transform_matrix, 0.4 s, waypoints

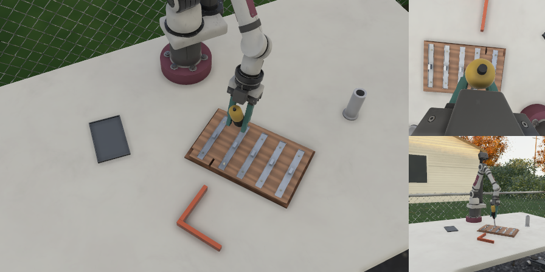R 367 -7 133, 15 -22 -97, -81 -58 0, 32. Camera 942 -368 1071, -51 23 -83, 42 91 0
matrix: 0.563 -0.813 0.149 0.367 -0.784 -0.582 -0.215 -0.007 0.262 0.004 -0.965 0.133; gripper: 0.032

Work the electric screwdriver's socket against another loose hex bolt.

matrix: 0.571 -0.813 0.113 0.372 -0.798 -0.582 -0.154 -0.014 0.191 -0.003 -0.982 0.128; gripper: 0.000
